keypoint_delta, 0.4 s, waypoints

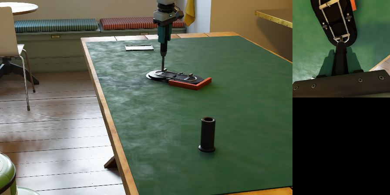R 76 402 1832, -2 98 20, -68 13 -72, 28. Base. Camera 578, 0 34 94, 100 0 0

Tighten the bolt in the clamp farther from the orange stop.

R495494542485510444523499483 B500500500
